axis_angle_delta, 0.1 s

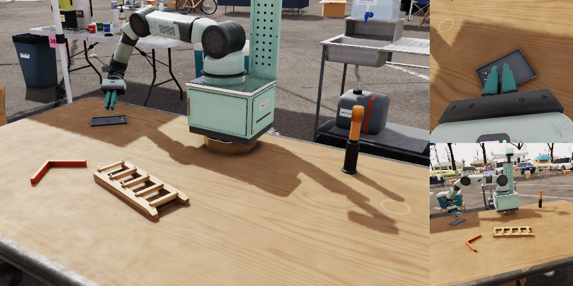R 43 -563 63, 68 33 -66, 43 -90 -1, 11. Camera 1232 675 616, -78 -47 -40, -52 86 0

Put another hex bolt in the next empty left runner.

position: -0.9 -0.9 -1.5; rotation: 0.17 -0.70 -0.70 2.0
